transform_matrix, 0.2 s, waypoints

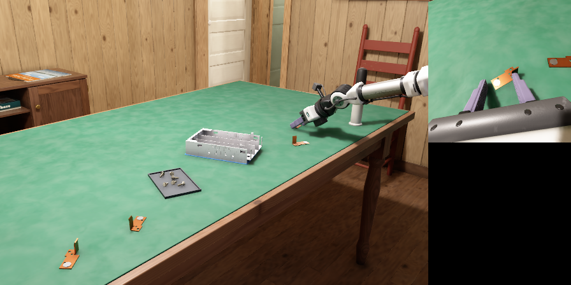R 634 304 776, 77 -14 -62, -17 -99 2, 49. Base. Camera -95 1542 1224, 64 -68 -35, -73 -68 0
matrix: 0.610 -0.169 0.774 0.634 -0.091 -0.985 -0.144 0.304 0.787 0.017 -0.616 0.776; gripper: 0.049
base: 0.000 0.000 0.000

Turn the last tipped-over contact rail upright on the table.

matrix: 0.610 -0.169 0.774 0.632 -0.091 -0.985 -0.144 0.304 0.787 0.017 -0.617 0.778
